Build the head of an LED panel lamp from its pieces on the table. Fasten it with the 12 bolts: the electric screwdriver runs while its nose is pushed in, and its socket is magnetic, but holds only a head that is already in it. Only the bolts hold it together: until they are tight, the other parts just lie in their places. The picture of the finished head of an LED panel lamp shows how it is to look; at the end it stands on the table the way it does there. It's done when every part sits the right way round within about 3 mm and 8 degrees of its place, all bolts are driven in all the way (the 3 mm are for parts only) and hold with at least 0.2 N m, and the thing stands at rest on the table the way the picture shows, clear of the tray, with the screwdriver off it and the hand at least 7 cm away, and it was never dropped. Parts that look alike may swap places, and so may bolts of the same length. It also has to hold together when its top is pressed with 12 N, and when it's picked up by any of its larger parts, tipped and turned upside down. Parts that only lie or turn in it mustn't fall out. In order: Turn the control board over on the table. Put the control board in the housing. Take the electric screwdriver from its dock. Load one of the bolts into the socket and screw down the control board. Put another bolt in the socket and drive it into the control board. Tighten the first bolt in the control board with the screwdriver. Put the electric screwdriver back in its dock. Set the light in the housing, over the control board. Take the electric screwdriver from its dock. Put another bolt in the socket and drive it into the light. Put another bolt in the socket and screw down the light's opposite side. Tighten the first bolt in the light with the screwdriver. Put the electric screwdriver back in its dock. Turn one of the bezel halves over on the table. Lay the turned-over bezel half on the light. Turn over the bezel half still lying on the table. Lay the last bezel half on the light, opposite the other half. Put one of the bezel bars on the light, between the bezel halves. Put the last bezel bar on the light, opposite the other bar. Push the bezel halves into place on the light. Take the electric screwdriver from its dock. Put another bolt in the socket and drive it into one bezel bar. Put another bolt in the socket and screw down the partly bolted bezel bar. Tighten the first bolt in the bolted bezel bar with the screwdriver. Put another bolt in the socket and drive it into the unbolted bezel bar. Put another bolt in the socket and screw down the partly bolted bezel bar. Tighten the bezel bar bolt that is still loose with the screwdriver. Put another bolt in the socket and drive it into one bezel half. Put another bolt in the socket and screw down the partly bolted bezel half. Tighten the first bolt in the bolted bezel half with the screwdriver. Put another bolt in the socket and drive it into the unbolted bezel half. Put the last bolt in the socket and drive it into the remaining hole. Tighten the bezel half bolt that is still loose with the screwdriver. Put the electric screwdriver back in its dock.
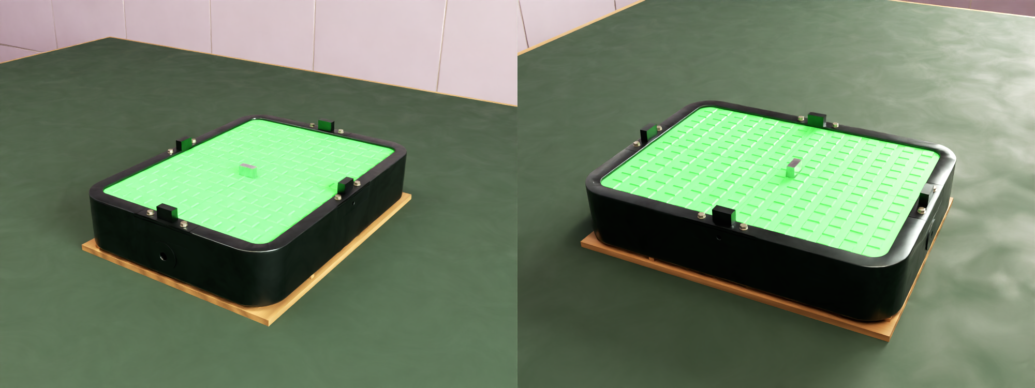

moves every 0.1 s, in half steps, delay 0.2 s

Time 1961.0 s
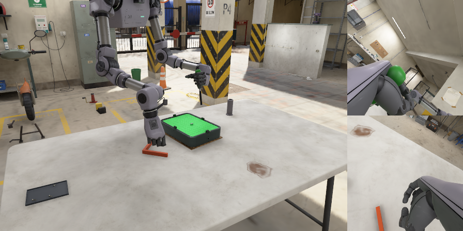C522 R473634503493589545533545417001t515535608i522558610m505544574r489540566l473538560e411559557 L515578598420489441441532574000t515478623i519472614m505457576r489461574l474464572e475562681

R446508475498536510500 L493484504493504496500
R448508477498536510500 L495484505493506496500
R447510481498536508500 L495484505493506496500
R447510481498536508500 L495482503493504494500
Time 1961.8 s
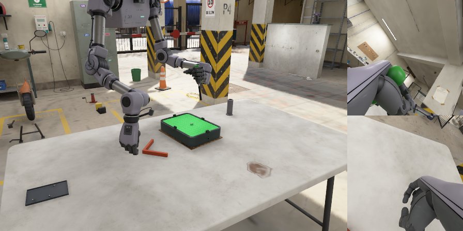C522 R450638494505590544479544413001t515535608i522558610m505544574r489540566l473538560e400557553 L512571600416486448448544573000t515478623i519472614m505457576r489461574l474464572e476562680

R450510496496534509500 L493482504491504496500
R449512498496534509500 L495482505491506496500
R446514501496536509500 L493480504491506496500
R449514506496536509500 L493480504493504496500
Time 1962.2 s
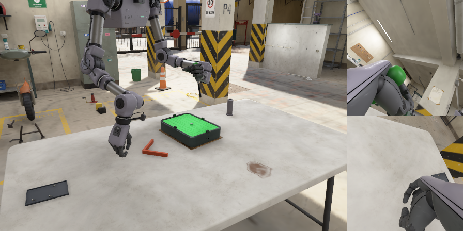C522 R439640493510591539454540420001t515535608i522558610m505544574r489540566l473538560e395557553 L511567601414485452451550572000t515478623i519472614m505457576r489461574l474464572e476562680

R451512509495536511500 L493480504491504494500
R450512511493536511500 L492480506491506494500
R450512512493534513500 L493478504491506496500
R449512516493534513500 L493478504491506496500
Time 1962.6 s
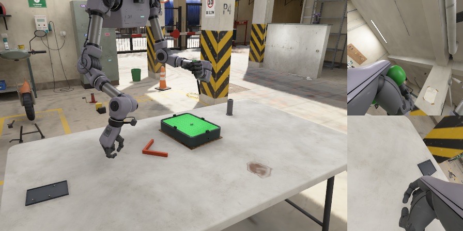C522 R428643495513594533432533435001t515535608i522558610m505544574r489540566l473538560e391557555 L509563603412485456455556570000t515478623i519472614m505457576r489461574l474464572e475562680

R448512520491534512500 L492480506489504495500
R449514523489534512500 L492478506489504495500
R448514527488532514500 L492478506491506496500
R447514530488532514500 L493476504489506493500
